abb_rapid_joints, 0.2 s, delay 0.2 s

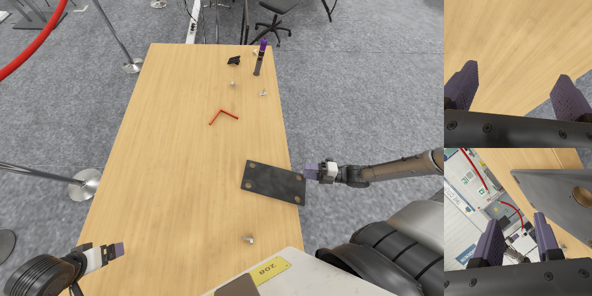R joints -47 97 -34 105 47 54 -70, 225 -451 857, 58 72 -38, -51 -4 -86, 40. L joints -26 61 11 143 61 -100 42, 252 370 946, 0 0 -100, 0 100 0, 94. Torso joints 387. Base. Head -24 66. Camera 215 -24 1513, 37 -16 -91, -40 -92 0
T_ROB_R: MoveAbsJ [-47.5,97.0,-33.8,105.3,46.9,54.2,-69.9], vmax, fine, tool0;
T_ROB_R: g_MoveTo 40.3;
T_ROB_L: MoveAbsJ [-25.9,61.4,10.9,143.4,60.8,-100.3,41.5], vmax, fine, tool0;
T_ROB_L: g_MoveTo 94.0;
Set_torso [387.3];
Set_base [0.0,0.0,0.0];
Set_head [-23.7,65.9];

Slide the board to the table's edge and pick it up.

T_ROB_R: MoveAbsJ [-47.5,81.3,-36.4,87.2,32.0,78.2,-80.6], vmax, fine, tool0;
Set_base [-0.1,0.0,0.0];
